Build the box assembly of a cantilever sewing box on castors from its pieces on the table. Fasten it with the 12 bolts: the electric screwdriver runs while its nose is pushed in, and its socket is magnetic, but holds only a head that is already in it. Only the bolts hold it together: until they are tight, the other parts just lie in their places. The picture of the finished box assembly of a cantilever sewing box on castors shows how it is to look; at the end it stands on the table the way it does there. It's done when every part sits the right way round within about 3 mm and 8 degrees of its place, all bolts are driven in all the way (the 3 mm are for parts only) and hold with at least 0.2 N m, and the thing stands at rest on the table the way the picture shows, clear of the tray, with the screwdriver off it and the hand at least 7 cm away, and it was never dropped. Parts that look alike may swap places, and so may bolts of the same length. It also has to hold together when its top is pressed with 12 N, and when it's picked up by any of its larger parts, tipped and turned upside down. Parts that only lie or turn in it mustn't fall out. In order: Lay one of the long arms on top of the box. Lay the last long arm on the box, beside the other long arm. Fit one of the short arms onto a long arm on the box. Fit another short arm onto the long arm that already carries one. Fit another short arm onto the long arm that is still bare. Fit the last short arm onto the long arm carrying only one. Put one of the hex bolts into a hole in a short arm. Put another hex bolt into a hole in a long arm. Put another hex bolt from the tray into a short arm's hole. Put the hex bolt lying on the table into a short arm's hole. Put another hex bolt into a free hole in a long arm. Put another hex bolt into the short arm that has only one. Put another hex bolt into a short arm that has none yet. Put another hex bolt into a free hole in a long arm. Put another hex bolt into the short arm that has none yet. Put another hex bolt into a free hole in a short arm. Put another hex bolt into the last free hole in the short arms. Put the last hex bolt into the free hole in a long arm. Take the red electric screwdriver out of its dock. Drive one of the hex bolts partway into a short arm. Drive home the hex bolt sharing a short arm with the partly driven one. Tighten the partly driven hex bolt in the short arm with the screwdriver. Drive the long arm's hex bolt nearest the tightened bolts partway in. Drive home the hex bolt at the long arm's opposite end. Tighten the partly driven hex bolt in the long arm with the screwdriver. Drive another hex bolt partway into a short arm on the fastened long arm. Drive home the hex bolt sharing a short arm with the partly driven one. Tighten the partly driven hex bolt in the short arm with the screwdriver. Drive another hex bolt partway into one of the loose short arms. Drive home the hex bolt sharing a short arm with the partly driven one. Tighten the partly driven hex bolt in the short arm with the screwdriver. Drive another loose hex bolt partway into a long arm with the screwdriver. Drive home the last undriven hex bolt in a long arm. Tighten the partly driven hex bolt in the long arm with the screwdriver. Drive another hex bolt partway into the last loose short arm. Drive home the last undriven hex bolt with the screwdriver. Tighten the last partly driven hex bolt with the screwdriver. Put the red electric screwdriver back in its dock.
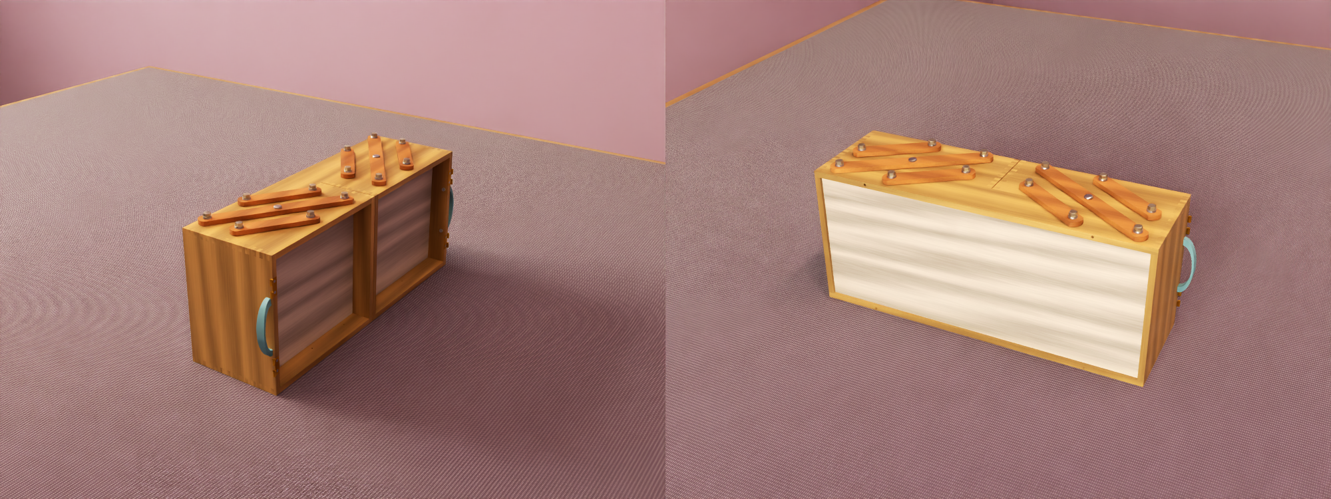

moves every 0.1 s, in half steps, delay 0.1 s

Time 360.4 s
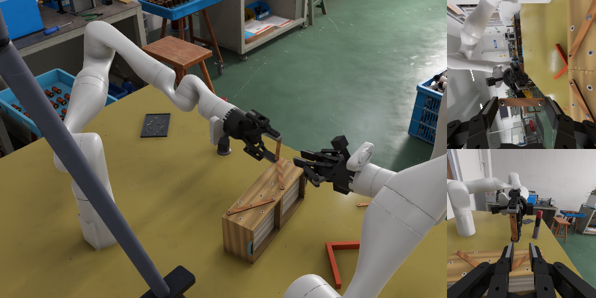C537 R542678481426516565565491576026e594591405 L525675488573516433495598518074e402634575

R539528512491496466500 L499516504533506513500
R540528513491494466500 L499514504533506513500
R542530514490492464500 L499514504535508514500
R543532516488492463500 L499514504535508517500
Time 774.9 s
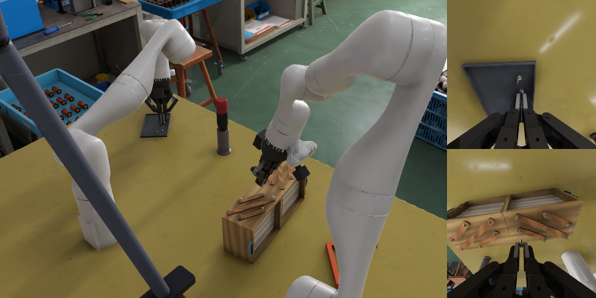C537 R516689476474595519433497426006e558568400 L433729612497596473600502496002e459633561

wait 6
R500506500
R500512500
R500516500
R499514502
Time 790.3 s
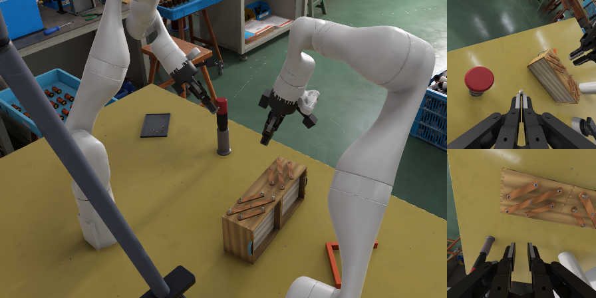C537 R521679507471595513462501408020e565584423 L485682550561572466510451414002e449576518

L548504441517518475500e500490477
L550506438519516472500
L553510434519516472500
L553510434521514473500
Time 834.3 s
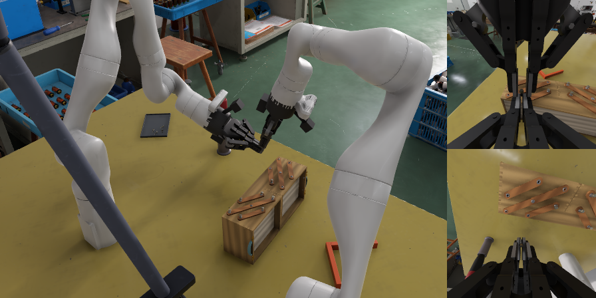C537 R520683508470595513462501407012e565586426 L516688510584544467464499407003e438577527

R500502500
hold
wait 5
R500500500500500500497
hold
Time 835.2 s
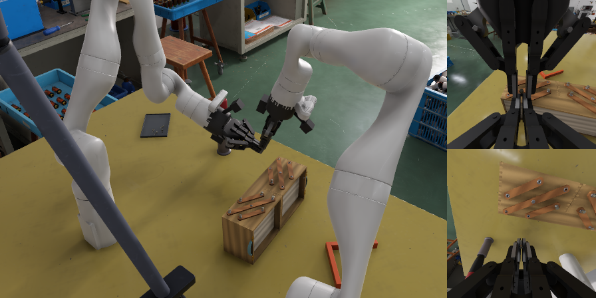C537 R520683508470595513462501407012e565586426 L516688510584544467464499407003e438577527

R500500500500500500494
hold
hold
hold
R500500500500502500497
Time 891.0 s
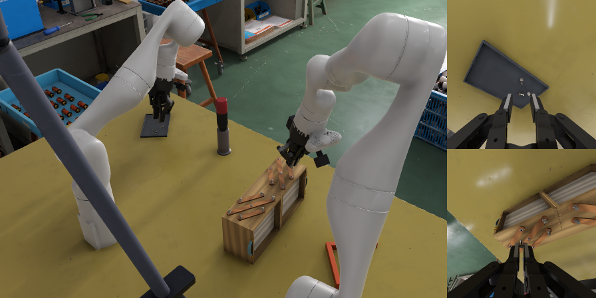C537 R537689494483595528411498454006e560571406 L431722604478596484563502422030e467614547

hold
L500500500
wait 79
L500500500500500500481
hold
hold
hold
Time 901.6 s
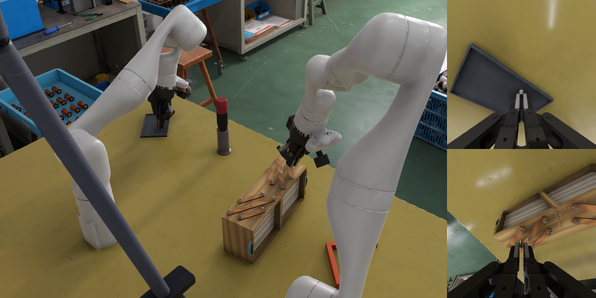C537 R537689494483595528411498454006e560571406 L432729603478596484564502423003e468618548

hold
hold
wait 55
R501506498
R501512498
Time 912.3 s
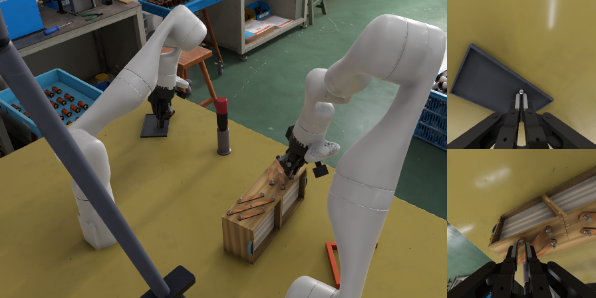C537 R537696493483595528411498454013e561573409 L432729604479596484564502423003e468618548

hold
hold
hold
hold
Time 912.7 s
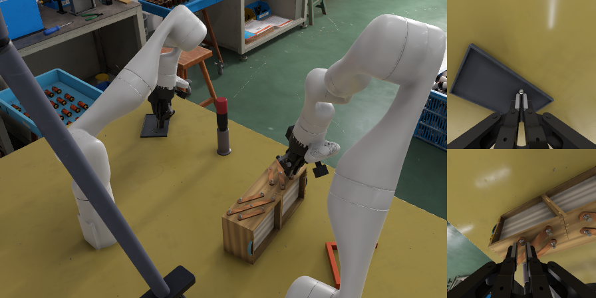C537 R537696493483595528411498454013e561573409 L432729604479596484564502423003e468618548

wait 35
L500500500
R500496500 L500494500
R502488501 L501482498
R499476504500496500500 L506466495500502497500
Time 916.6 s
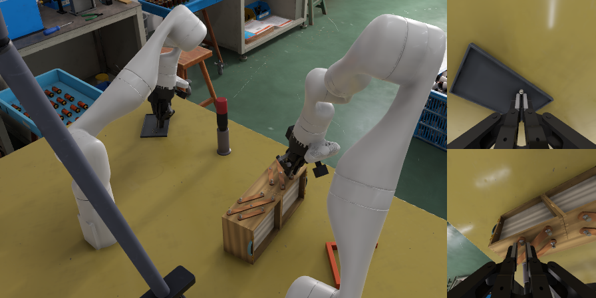C537 R537696493483595528411498454013e561573409 L432729603478596484564502423003e468618548

R495468506500490500500 L515452487498506493500e496466482
R490466510498484499500 L525438474495510486500
R485464516498478499500 L535428461493514480500
R477468520498470499500 L538420454491516473500
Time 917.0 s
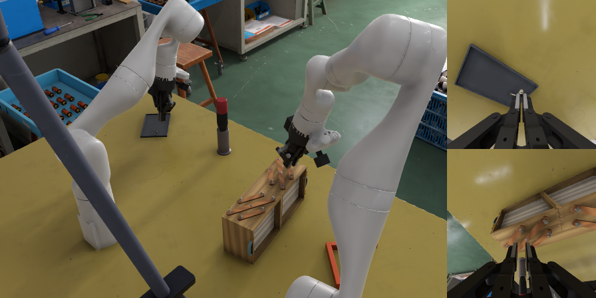C537 R536689495482595526416499446013e561573407 L436718600484597483560496420003e467611544

R473470525500464497507 L544422446490518470500
R472470527501462498500 L544422446491518468500
R471468528500460500500 L550426445491520468500
R472470527500462500500 L550424448494518468500
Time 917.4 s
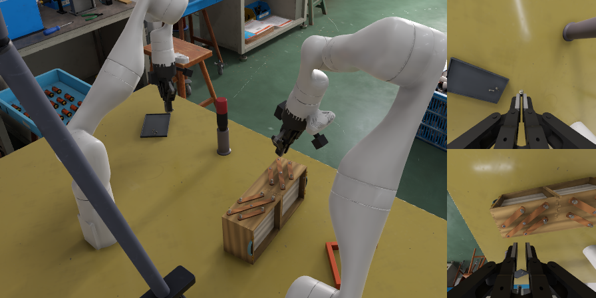C537 R531682500477595521432500427013e563575411 L445702589503598479546480413003e459595536

R471472525500464500500 L554424443494518468500
R473478522500466500500 L553428440495520466500
R477486520502470501500 L559442436497520465500
R478498516502478501500 L562460432498518466500
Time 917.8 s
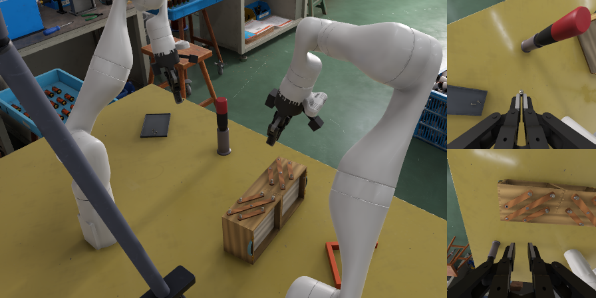C537 R525677505472595515453500412020e565581418 L456687576522594474527469409003e450582527

R480508513500486500500 L565478429500518467500
R485512506500492500500 L567492425501518466500e482474464
R494512505 L567496428503516467500
L571498423503516467500
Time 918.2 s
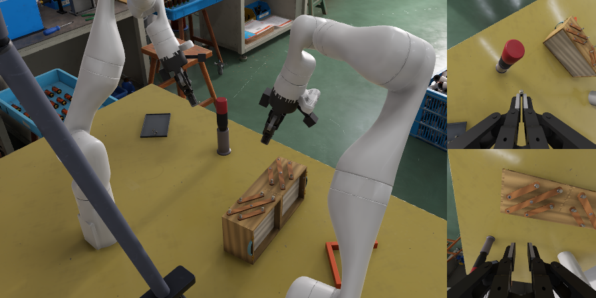C537 R521678507471595513462501408020e565584423 L470682561540587471506465406003e444574519

L573498420504516465500
L572498419507514465500
L571500421508512466500
L567504425507512468500
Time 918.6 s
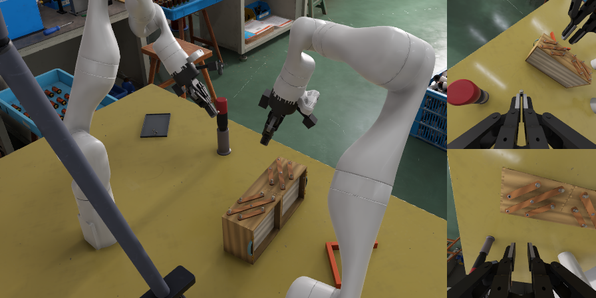C537 R521679508471595513462501408020e565584424 L485682545557576468488470406003e440570513

L565510429509512469500
L561512433509510469500e487498507
L559512432510508470500e475500519
L553514440509506472500e474504528
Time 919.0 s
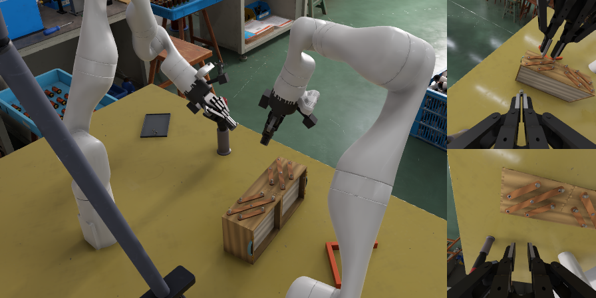C537 R521679508471595513462501408020e565584424 L499684530570564467474480406003e438569511

L548512444509504474500e482510534
L543512450508504476500e488514539
L542512452509504479500
L541514453509504479500
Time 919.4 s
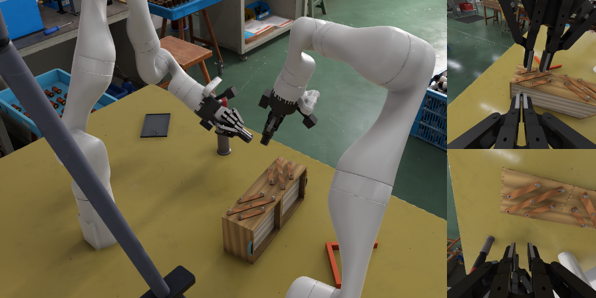C537 R521679508471595513462501408020e565584424 L509686518579552467467491406003e435571518

L537512458507504480500
L529510469505502484500
L518506483
hold
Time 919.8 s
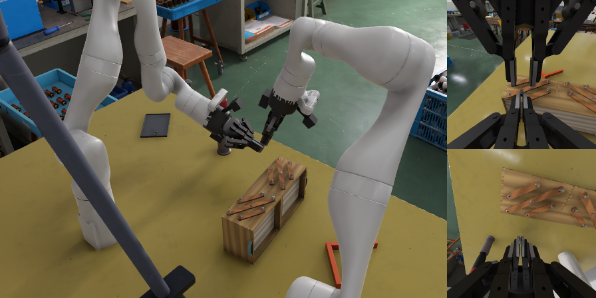C537 R521679508471595513462501408020e565584424 L516688510584544468464500407003e440576524

L503500500501500498500
hold
hold
hold
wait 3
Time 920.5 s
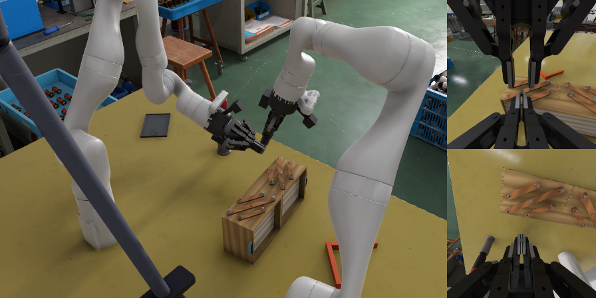C537 R521679508471595513462501408020e565584424 L517688510584543468464501407003e441577525

hold
R497502500
R497506500500500500492
R497510500
R497512500
R496512502
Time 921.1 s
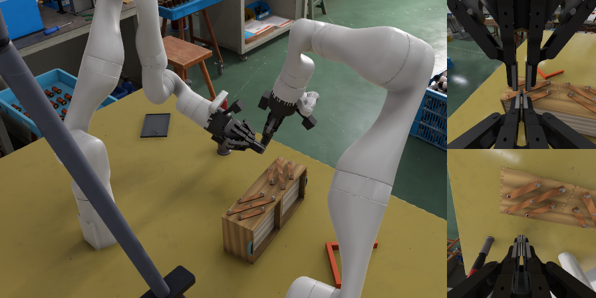C537 R521680508471595513462501408012e565585424 L517689510584543468464501407003e441577525

R496512502
R497510500
R497506500
R499504502
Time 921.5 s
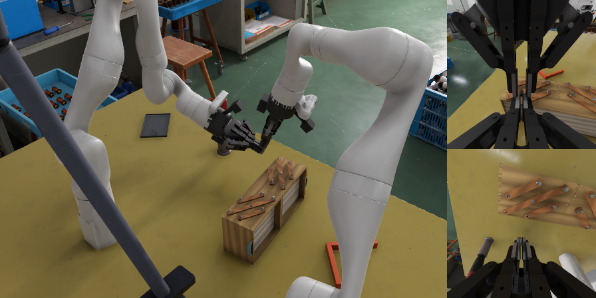C537 R520683508471595513462501408012e565585425 L517688510584543468464501407003e441577525

hold
hold
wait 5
R500500500500500500503
R500500500500500500503
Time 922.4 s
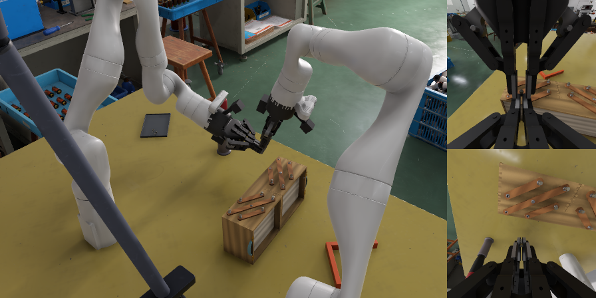C537 R520683508471595513462501408012e565586425 L517688510584543468464501407003e441577525

R500500500500500500494
hold
hold
hold
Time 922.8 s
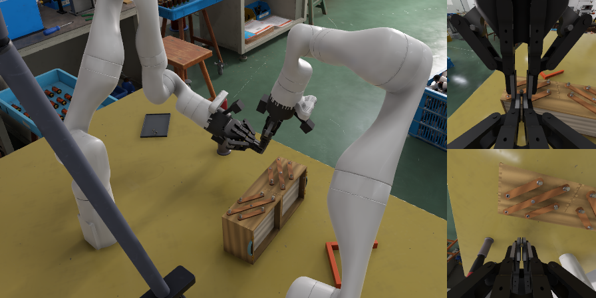C537 R520683508471595513462501408015e565586425 L517688510584543468464501407003e441577525

hold
hold
R500500500500500500497
hold
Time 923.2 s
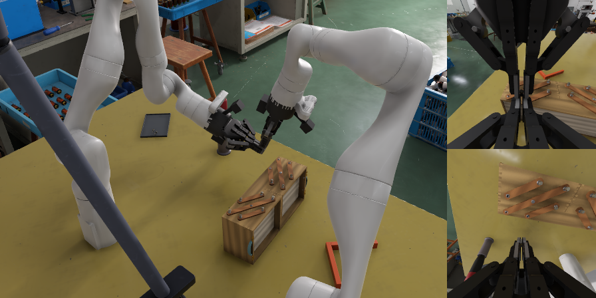C537 R520683508471595513462501408006e565586425 L517688510584543468464501407003e441577525

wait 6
L500500500500500500524
hold
hold
hold
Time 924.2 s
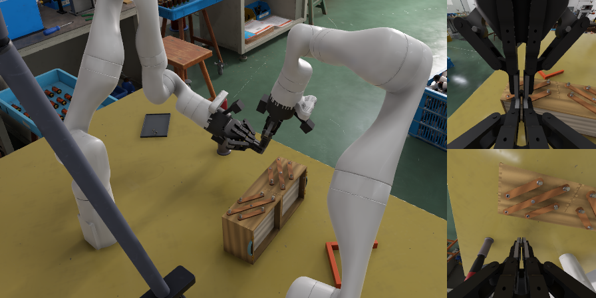C537 R520683508471595513462501408006e565586425 L517688510584543468464501407011e441577525

hold
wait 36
R501500498 L497500500
R504498498 L492502504
R508500496 L484504508
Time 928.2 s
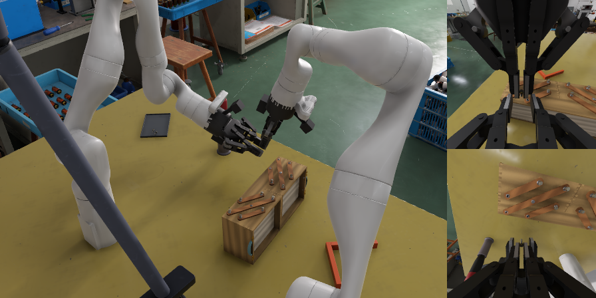C537 R520683508471595513462501408006e565586425 L517689510584543468464501407030e441577525

R513504490 L477506513504502501500
R513512483499500502500 L472506517509504502500
R513518483 L471504518516508505500
R509522484 L473504519522512507500
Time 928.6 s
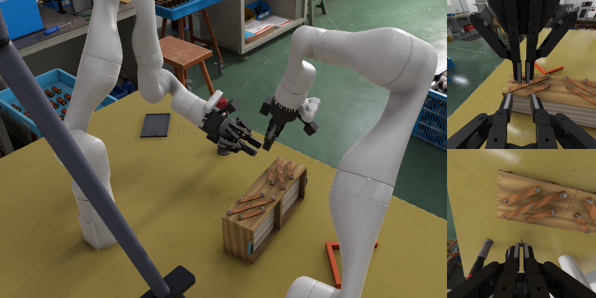C537 R522684506470595513462500408006e567585424 L512689512584545468463503407030e439577526

R503520490 L477502520527516508500
R499516494 L479504521530518510500
R501510496 L480502520533518510500
L481500521534518511500
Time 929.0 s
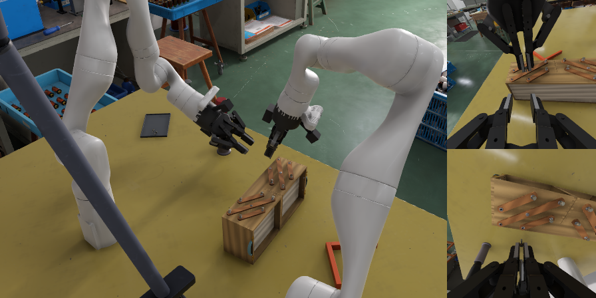C537 R523688504470595512462500408006e568585423 L507690516578555469453518414030e435572519

L481502518533520513500
L480502523532520511500
L480502520530522510500
L480500520529522512500
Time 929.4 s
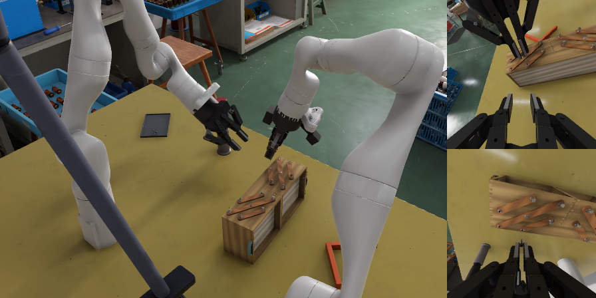C537 R523689503470595512462500408006e569585423 L503690520569567473440533427030e432567510

L478500519529522512500
L480502520529522512500
L480502520527524513500
L481502518526524512500
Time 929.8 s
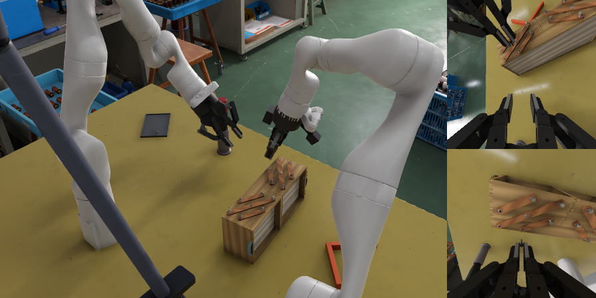C537 R523688503470595512462500408006e569585423 L499690524559577478427541446030e430564503

L480500520525524514500
L478502519525526514500
L479500521525528514500
L477502523522528514500
